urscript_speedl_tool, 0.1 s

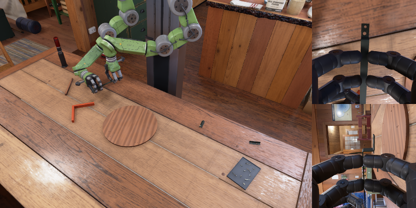R -344 833 1051, 65 1 -76, -1 100 1, 0, tips 18 -7 130, 18 6 130, -18 6 130, -18 -7 130. L -262 839 1134, 0 100 0, 67 0 -75, 5, tips 18 11 130, 18 -10 130, -18 -10 130, -18 10 130. Base. Camera 1710, 0 68 74, 100 0 0

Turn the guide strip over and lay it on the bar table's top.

speedl(in_tool([0.000, 0.000, 0.000, 0.00, 0.00, 0.00]), a=5) # right
rq_move(254) # right
set_thumb([0.000, -0.016, 0.006]) # right
set_index([0.000, 0.025, 0.010]) # right
set_middle([0.000, 0.025, 0.010]) # right
set_ring([0.000, -0.030, 0.015]) # right
speedl(in_tool([0.000, 0.000, 0.000, 0.00, 0.00, 0.00]), a=5) # left
rq_move(253) # left
set_thumb([0.000, 0.000, 0.000]) # left
set_index([0.000, 0.000, 0.000]) # left
set_middle([0.000, 0.000, 0.000]) # left
set_ring([0.000, 0.000, 0.000]) # left
set_base([0.000, 0.000, 0.00])
